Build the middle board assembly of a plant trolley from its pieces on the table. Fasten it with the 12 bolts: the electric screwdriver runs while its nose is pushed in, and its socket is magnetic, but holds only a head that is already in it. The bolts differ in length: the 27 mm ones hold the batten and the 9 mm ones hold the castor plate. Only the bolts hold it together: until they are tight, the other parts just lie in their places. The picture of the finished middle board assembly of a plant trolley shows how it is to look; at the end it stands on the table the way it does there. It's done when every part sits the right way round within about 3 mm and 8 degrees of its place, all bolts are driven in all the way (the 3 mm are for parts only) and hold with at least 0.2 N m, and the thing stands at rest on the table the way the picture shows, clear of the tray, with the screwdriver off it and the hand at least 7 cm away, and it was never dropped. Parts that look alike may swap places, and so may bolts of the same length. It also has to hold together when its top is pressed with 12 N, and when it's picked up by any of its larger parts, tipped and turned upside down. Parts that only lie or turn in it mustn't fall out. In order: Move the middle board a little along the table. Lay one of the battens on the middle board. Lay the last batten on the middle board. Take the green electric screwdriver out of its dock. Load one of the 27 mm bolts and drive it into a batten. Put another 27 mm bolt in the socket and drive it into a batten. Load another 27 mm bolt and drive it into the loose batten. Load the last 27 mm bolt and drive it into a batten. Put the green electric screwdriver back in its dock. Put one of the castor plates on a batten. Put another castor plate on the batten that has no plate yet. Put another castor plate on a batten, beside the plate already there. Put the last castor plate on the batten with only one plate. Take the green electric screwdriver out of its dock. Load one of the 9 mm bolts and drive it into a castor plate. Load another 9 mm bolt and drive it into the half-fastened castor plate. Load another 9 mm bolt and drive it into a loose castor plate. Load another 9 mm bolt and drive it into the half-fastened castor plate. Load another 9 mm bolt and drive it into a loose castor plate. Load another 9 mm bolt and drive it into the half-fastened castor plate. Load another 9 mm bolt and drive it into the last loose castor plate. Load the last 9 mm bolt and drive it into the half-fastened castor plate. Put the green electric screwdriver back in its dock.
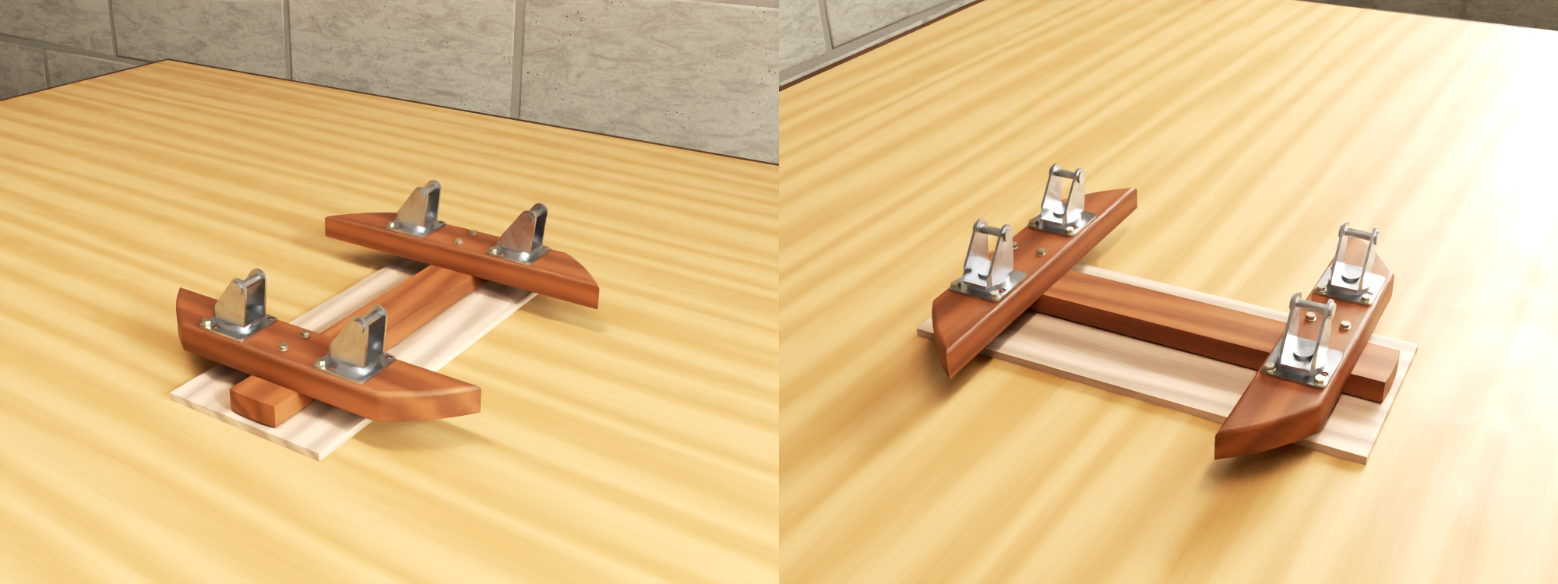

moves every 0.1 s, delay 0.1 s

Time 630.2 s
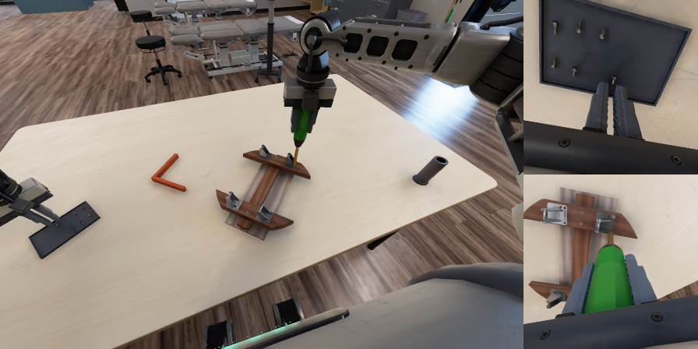C551 R527581355500600499600500497033e585524313 L349626309500600500441500419008e382553247 E485550

hold
hold
hold
hold
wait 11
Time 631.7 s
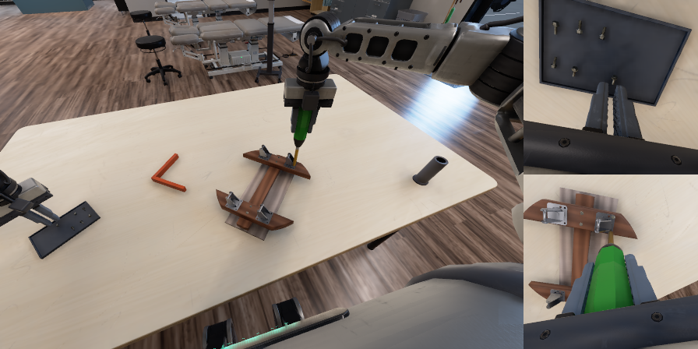C551 R527581355500600499600500497033e585524313 L349626309500600500441500419008e382553247 E485550

hold
hold
hold
hold
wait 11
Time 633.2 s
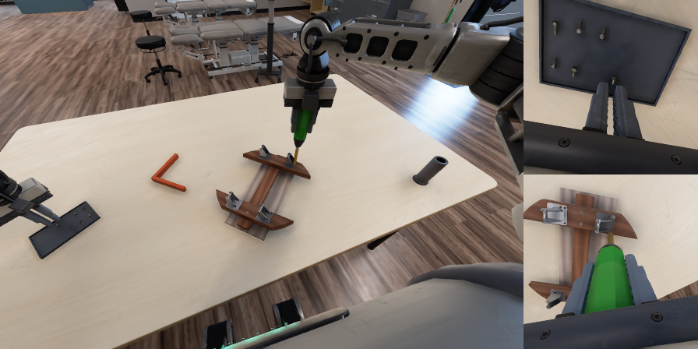C551 R527581355500600499600500497033e585524313 L349626309500600500441500419008e382553247 E485550

hold
hold
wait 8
L500501500
L500502500
